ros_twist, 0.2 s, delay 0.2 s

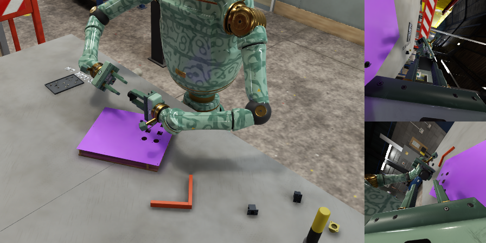R 417 -67 153, 0 100 -4, 73 -2 -68, 41. L 418 24 154, 4 -100 -1, 1 -1 100, 33. Base. Camera 1137 946 972, -57 -53 -63, -71 71 4

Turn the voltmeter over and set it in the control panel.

right_twist: {linear: {x: -0.070, y: -0.199, z: -0.029}, angular: {x: -0.75, y: -0.68, z: 0.26}}
right_gripper: {position: 0.038}
left_twist: {linear: {x: -0.026, y: 0.019, z: -0.037}, angular: {x: 0.84, y: 0.30, z: 0.05}}
left_gripper: {position: 0.000}
cmd_vel: {linear: {x: 0.000, y: 0.000}, angular: {z: 0.00}}
